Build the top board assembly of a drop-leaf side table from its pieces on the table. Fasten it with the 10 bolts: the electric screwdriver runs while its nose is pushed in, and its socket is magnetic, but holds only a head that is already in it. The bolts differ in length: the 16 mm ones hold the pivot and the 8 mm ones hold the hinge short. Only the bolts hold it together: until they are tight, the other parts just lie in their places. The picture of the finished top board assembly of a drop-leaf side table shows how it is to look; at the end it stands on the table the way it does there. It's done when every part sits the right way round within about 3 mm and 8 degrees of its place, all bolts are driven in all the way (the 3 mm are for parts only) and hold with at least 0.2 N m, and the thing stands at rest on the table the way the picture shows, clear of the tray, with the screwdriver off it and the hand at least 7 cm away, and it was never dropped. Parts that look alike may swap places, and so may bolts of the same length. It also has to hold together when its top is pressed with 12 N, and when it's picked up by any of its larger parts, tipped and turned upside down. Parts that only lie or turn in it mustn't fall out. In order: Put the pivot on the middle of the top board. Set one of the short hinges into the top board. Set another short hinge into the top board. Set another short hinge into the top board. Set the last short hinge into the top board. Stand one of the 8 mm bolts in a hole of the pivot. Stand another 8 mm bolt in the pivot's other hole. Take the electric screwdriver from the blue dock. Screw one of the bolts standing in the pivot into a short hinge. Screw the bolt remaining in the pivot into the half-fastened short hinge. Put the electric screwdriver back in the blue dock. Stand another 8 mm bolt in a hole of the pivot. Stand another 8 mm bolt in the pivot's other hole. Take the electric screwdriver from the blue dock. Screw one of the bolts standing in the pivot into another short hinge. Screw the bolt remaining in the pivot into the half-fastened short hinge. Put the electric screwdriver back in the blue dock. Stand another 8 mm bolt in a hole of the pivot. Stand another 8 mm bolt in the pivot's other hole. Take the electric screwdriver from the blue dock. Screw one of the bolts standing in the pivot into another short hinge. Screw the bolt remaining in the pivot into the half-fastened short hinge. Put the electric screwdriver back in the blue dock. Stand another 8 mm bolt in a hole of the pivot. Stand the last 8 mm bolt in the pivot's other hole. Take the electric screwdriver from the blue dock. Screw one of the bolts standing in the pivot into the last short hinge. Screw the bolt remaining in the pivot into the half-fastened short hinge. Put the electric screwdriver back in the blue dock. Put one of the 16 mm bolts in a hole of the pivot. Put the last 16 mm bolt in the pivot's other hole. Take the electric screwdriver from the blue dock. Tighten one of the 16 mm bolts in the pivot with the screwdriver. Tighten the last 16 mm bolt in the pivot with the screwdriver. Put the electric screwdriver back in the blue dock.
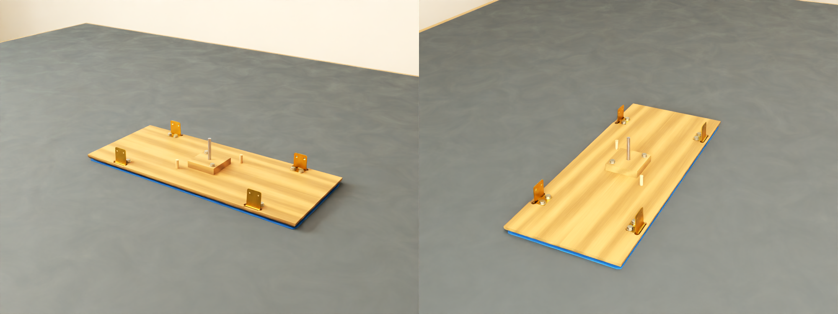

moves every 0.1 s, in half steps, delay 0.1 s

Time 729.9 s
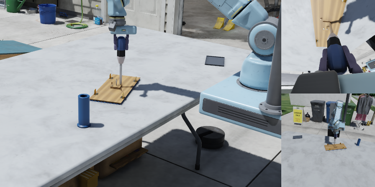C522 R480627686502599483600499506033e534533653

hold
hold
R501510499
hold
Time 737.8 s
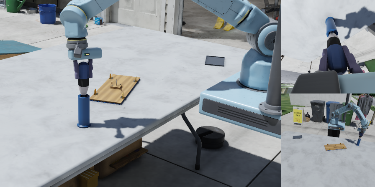C522 R453627594506598484593501536033e522538606

R501512499
R500512500
R499512499
R499510499
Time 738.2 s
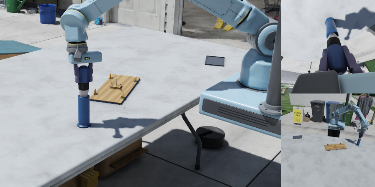C522 R453630594506598484593501536033e522540606

R500512497
R500498500500500500500
hold
hold
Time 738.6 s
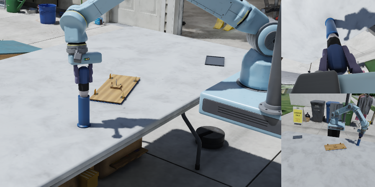C522 R453630594506599484593500537033e521540605

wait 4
R500500500500500500517
hold
hold
hold
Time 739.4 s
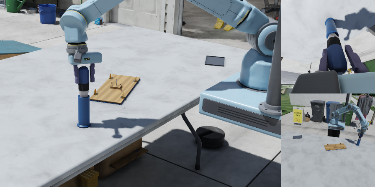C522 R453630594506599484593500537048e521540605

hold
R497500500
R496496498
R496482498
